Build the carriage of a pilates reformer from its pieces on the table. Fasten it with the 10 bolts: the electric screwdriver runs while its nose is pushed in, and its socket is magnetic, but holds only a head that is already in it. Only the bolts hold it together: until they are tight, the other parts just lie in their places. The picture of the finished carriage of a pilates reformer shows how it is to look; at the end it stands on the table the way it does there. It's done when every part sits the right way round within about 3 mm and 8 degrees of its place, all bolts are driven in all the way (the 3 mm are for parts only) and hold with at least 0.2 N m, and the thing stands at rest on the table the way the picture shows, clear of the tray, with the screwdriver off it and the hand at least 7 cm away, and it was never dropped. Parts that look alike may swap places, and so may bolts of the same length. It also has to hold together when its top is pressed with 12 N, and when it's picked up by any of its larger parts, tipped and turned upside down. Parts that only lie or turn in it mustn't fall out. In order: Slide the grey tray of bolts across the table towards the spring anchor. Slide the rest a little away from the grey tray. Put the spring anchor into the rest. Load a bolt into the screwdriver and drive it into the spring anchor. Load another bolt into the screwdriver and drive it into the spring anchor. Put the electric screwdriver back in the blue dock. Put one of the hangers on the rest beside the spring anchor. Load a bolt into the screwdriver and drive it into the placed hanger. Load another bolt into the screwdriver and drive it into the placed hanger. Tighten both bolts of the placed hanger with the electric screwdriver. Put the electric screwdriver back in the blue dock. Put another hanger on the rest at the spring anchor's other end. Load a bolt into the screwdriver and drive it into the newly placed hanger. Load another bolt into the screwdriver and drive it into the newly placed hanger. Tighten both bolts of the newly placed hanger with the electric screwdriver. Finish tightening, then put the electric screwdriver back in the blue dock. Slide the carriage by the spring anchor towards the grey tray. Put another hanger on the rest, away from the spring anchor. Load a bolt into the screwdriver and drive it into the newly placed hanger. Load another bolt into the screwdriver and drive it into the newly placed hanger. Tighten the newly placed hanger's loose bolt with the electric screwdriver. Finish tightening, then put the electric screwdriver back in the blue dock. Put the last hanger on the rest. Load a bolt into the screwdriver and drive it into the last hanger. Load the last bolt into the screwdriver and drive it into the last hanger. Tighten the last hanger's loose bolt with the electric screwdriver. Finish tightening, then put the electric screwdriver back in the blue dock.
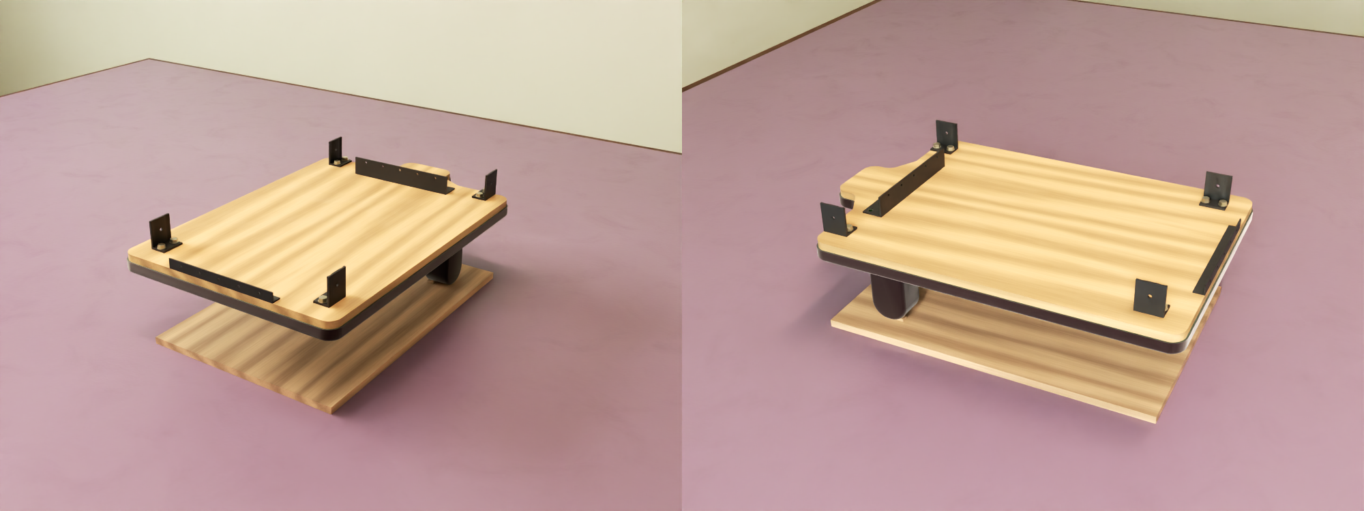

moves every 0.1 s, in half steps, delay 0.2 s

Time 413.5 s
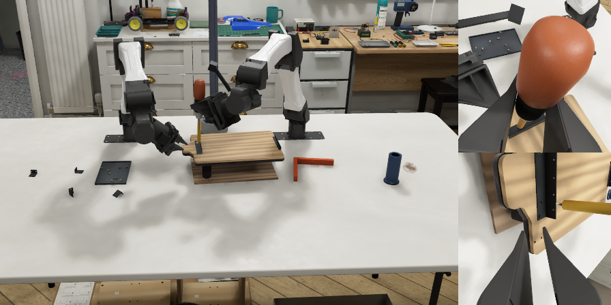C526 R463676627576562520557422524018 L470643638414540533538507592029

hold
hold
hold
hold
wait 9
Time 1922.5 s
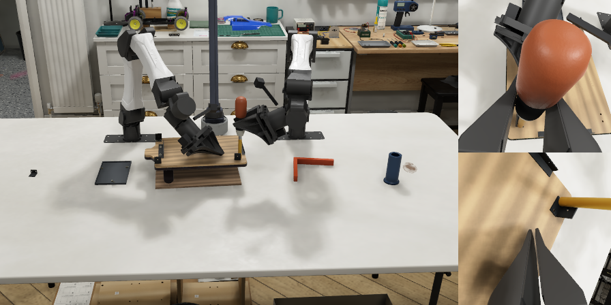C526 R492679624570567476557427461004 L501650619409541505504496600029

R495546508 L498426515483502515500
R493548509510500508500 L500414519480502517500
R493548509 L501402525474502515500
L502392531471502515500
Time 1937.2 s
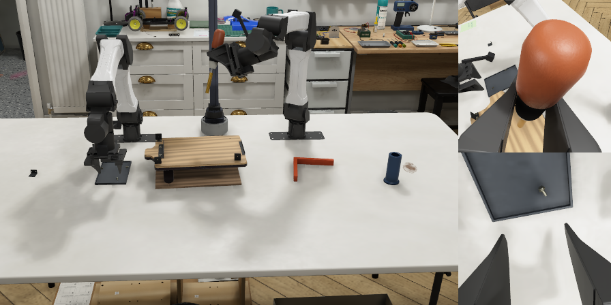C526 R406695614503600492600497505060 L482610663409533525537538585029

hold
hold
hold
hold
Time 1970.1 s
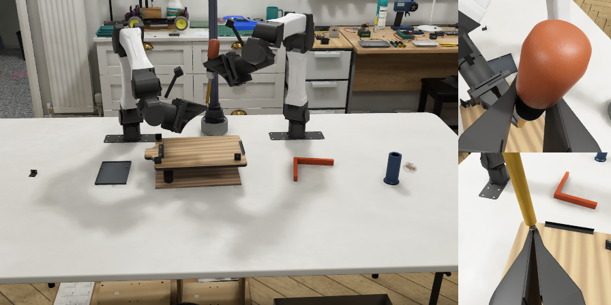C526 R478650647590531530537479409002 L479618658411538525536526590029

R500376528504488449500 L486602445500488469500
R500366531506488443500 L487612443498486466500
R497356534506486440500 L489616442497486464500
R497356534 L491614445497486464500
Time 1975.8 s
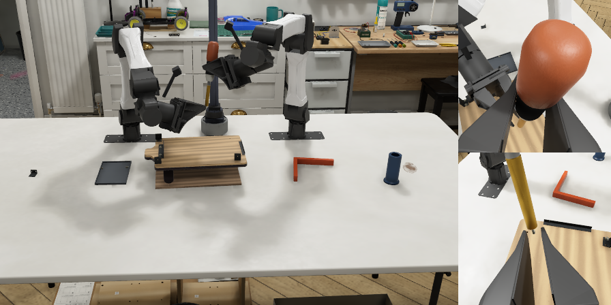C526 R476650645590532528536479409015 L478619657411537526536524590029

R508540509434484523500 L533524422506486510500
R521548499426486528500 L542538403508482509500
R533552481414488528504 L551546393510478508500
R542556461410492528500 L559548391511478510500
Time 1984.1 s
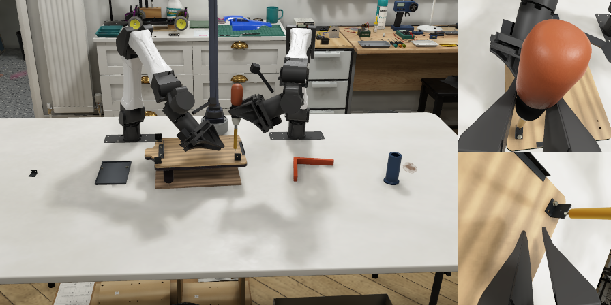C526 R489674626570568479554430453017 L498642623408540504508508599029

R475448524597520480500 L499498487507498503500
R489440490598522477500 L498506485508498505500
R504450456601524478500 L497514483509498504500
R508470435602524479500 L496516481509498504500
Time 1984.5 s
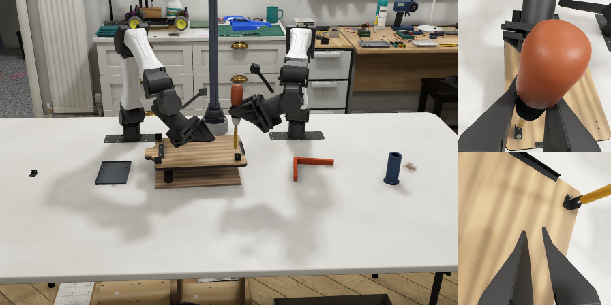C526 R484670631573568495547445431017 L498642622409540504507506600029

R508484423598524481500 L497514483509500504500
R506490427588522483500 L497512483
R502494441572518485500 L496508486505500504500
R499494459554514489500 L497500488503500505500
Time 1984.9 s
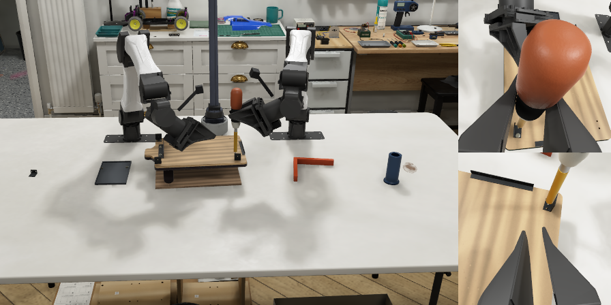C526 R485664621579560511534471410017 L498645621409541505506502600029

hold
R499494491526506494500
R499494494
hold
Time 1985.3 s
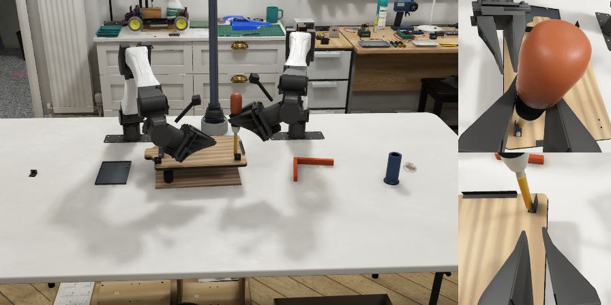C526 R485664613583552520527494404017 L498648620409541506506499600029

hold
hold
hold
hold
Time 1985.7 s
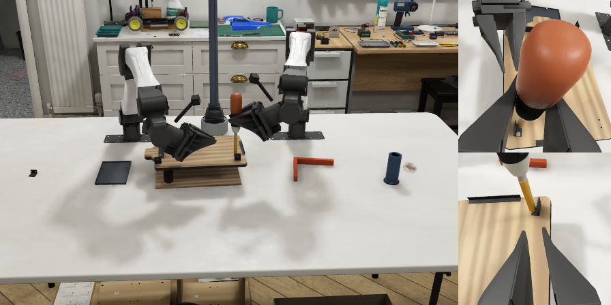C526 R485664614584550521527497404017 L498648620409541506506499600029

hold
hold
hold
hold
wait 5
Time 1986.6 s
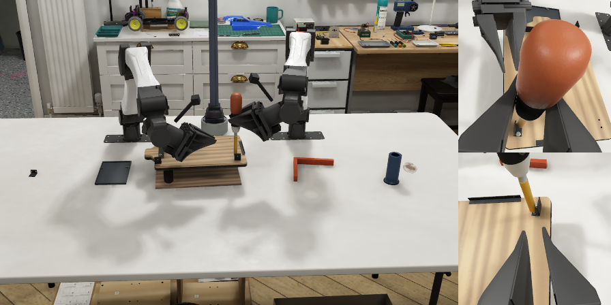C526 R485663614584550521527497404017 L498648620409541506506499600029

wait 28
L497486495
L496482498496502509500
L497480499494504510500
L497480499493504511500
L497480499490506511500
hold
L497480499490506511500
hold
L496482498
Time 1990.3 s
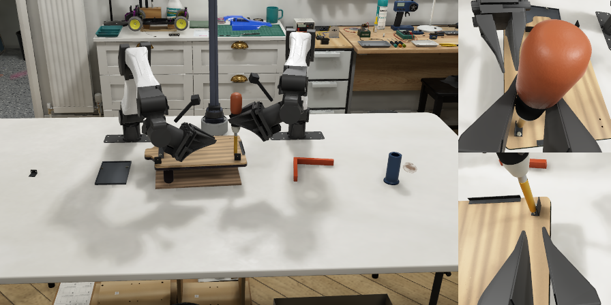C526 R485663614584550521527497404017 L498648621409541506507501600029

hold
hold
hold
hold
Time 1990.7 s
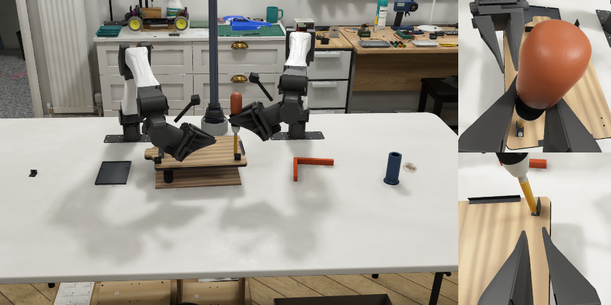C526 R485663614584550521526497404017 L498648621409541506508503600029

hold
hold
hold
hold
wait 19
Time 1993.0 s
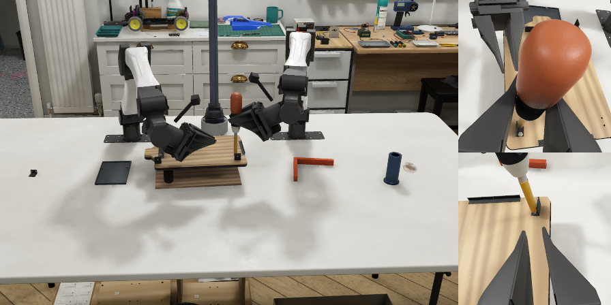C526 R485663614584550521526497404017 L498648621409541506508503600029

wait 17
L498482497499502510500
L495480496
L495480496502502511500
hold
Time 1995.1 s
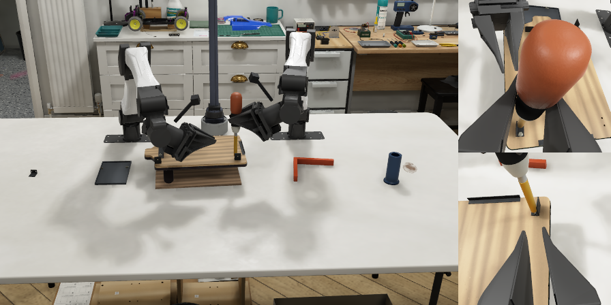C526 R485663614584550521526497404017 L498648621409541506508502600029

L497480495502500511500
hold
L496482493503500510500
L496486493
L496488493505500509500
L495492491
L495494491506500510500
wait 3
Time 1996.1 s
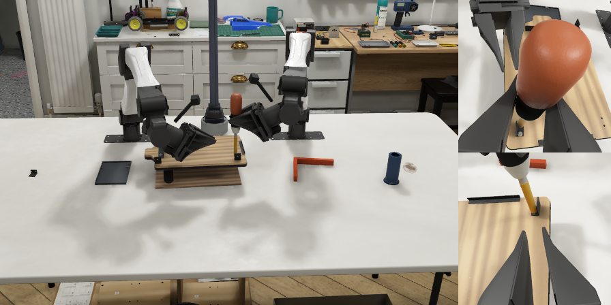C526 R485663614584550521526497404017 L498649620409541507508501600029

hold
hold
hold
hold
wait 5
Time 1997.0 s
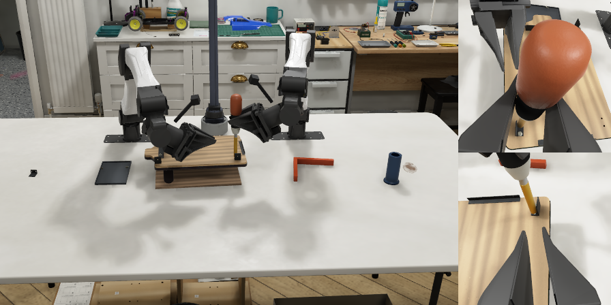C526 R485663613584550521526497404017 L498649620409541507508500600029

hold
hold
hold
hold
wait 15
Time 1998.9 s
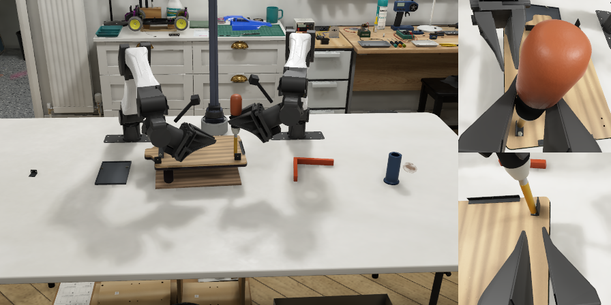C526 R485663613584550521526497404017 L498649620409541507508500600029

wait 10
R500504496508502498500
R506498506494498501500 L497484495499502510500
R511494519477492504500 L496482498497502511500
R516502528460486507500 L497480499494504510500
R518512534442482511500
R522516541425478514500
R524518537411474515500 L497480499493504511500
R521520527403474516500 L497482499
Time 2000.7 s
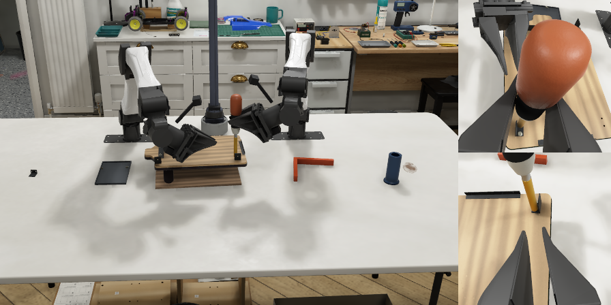C526 R487666617581555520531488406017 L498649620409541507508501600029

R519524517395476516500 L496482498
R516526507394478517500 L496484498
R513522502392480518500 L496484498497504511500
R512514493395482516500 L495484496
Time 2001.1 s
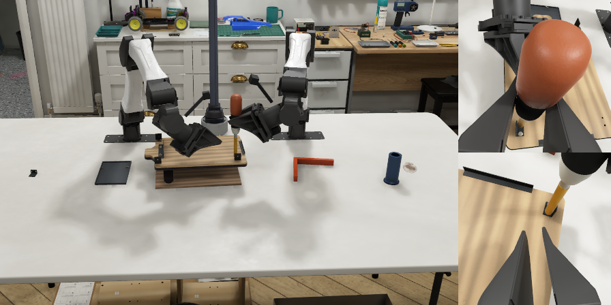C526 R490670624576565508544459420017 L498649620409541507508501600029

R511506487401484514500 L495484496499502510500
R508498482416488511500 L494486494
R504492479432492508500 L494486494502502511500
R501488478449496505500 L496488493
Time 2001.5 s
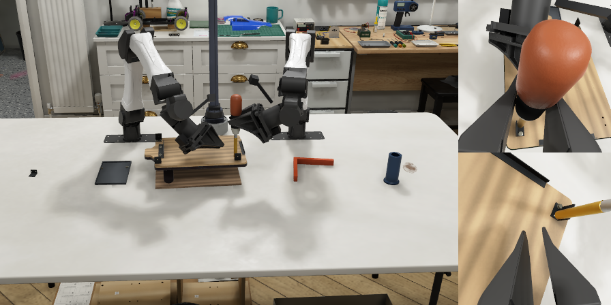C526 R492674627571569489554436446017 L498649620409541507508501600029

L496490493
L496492493501502509500
R500486493 L496494493501502506500
hold
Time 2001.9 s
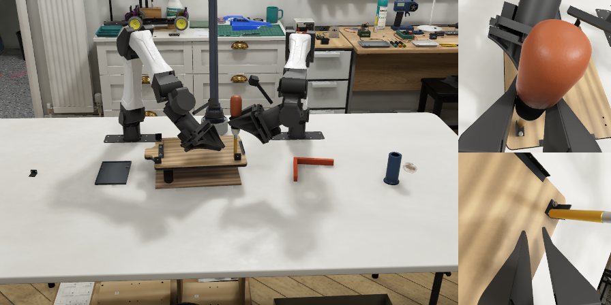C526 R492675625570568478557428459017 L498649620409541507508501600029

L499494494
L498484497500502507500
L497472499497502511500
L498468501
hold
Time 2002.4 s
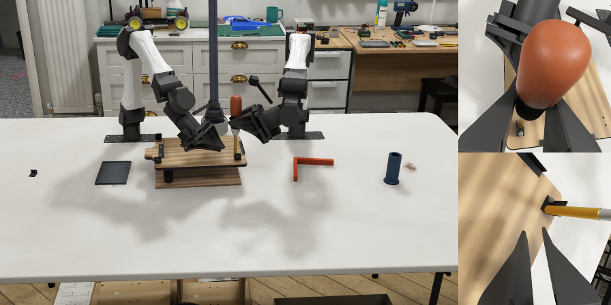C526 R492675624570567475557427462017 L498649620409541507508501600029

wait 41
L497482499498502508500
L497500495502500503500
L499520491505500497500
L501540490508498490500
L505558488511498484500
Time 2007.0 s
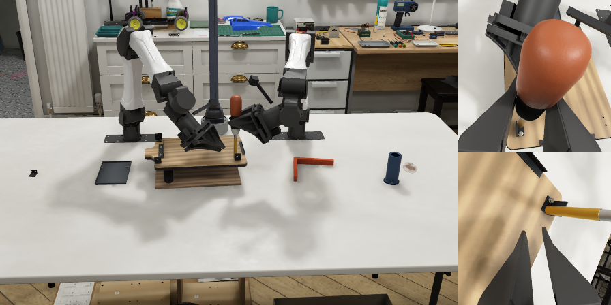C526 R492675624570567475557427462017 L498649620409541507508501600029

L506578487513498478500
L509588488515496475500
L509592488516496472500
L508592490
L508592490
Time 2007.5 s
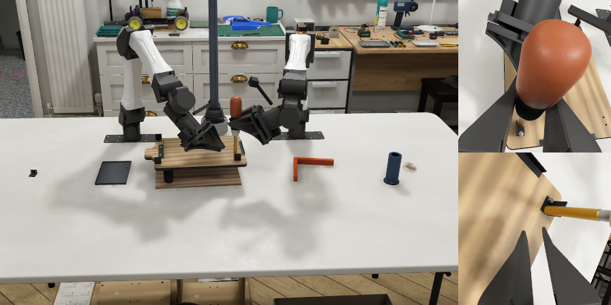C526 R492675624570567475557427462017 L498651620409542507508500600029

L511592491516498472500
hold
L509590492
L509588492514498473500
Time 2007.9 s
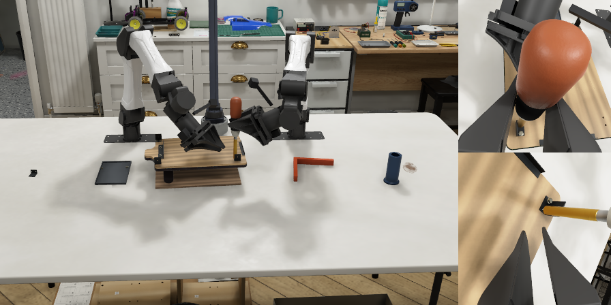C526 R492675624570567475557427462017 L498652619410542507508499600029

L509588492
L509590492
hold
hold
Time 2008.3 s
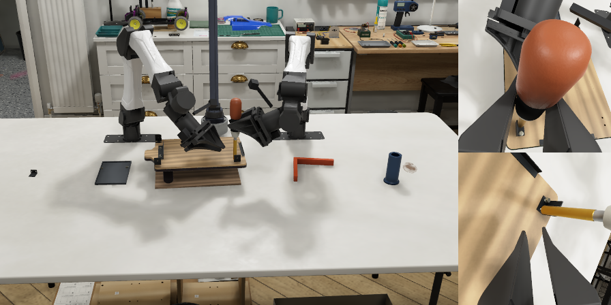C526 R492675624570567475557427462017 L498652619409542508508498600029

L510590494513498471500
L510588494
hold
hold
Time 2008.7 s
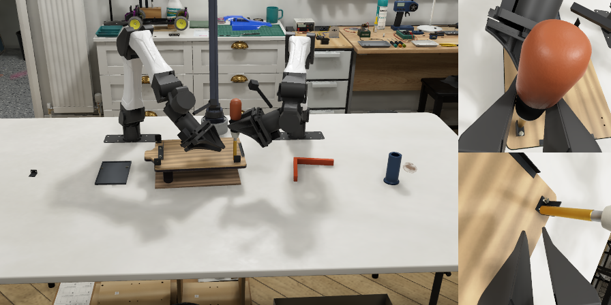C526 R492675624570567475557427462017 L498653619409542508508497600029

hold
L510586494
hold
hold
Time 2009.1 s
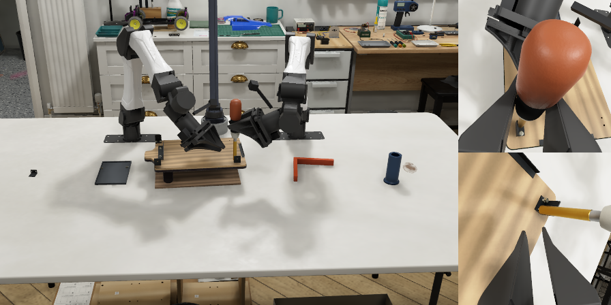C526 R492675624570567475557427462017 L498653619410542508508497600029

L509564495507498477500
L504524500500498488500
L500488504493500497500
L498456508488502507500
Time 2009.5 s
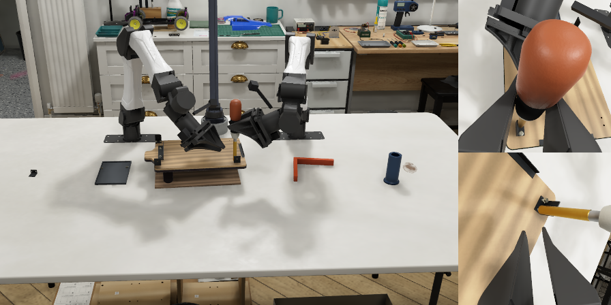C526 R492675624570567475557427462017 L498653619410542508508497600029

L497442511486502511500
L499438510483502510500
L499438510
hold
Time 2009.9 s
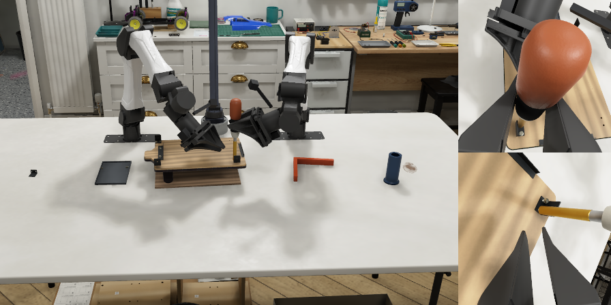C526 R492675624570567475557427462017 L497651620409540509509498600029

hold
hold
hold
hold
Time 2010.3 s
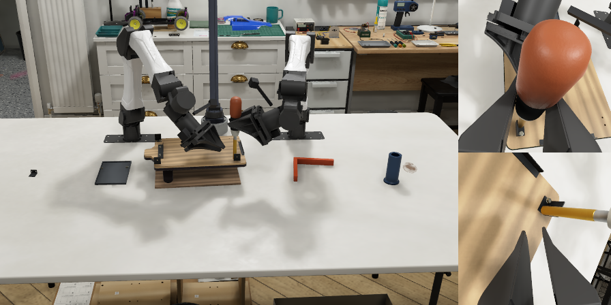C526 R492675624570567475557427462017 L498650620409540508509499600029

hold
hold
hold
hold
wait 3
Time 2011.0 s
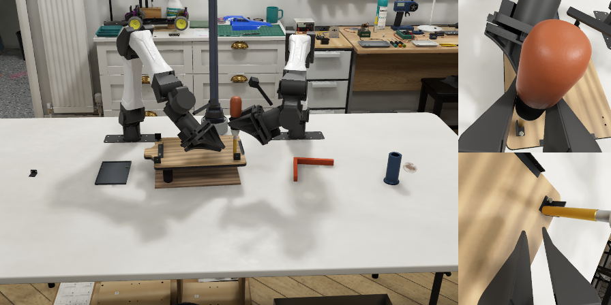C526 R492675624570567475557427462017 L498650620409540508509499600029

hold
hold
hold
hold
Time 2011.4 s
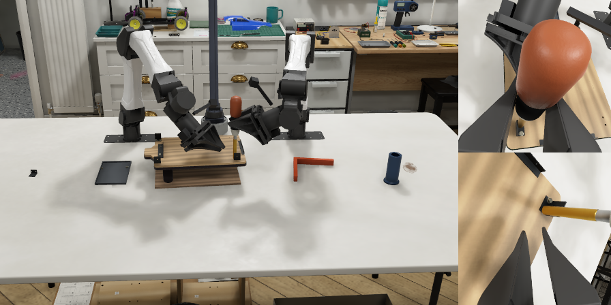C526 R492675624570567475557427462017 L498650620409540508509499600029

hold
hold
hold
hold
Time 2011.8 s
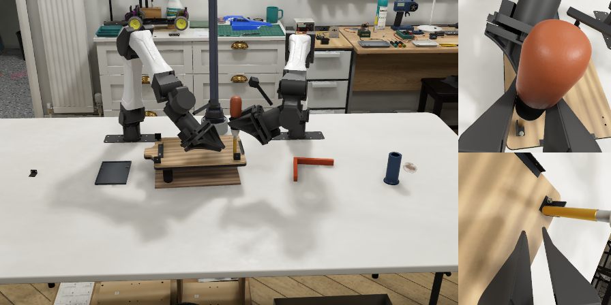C526 R492675624570567475557427462017 L498650620409540508509499600029

hold
hold
hold
hold
hold
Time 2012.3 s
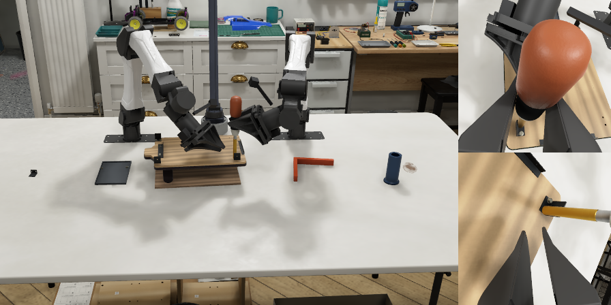C526 R492675624570567475557427462017 L498650620409540508509499600029

hold
hold
hold
hold
